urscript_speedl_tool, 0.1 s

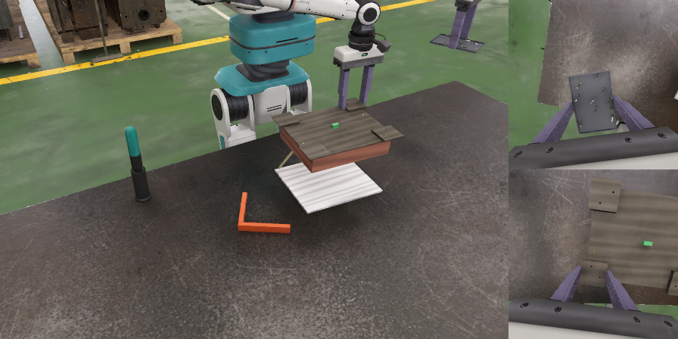R 280 604 1144, 0 100 0, -93 0 -37, 58. L 666 525 1425, 0 100 0, -63 0 -78, 96. Base. Camera 802, 0 59 81, 100 0 0

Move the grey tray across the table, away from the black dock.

speedl(in_tool([0.005, -0.002, 0.007, 0.00, 0.00, 0.00]), a=5) # right
rq_move(159) # right
speedl(in_tool([0.000, 0.000, 0.000, 0.00, 0.00, 0.00]), a=5) # left
rq_move(84) # left
set_base([0.000, 0.000, 0.00])
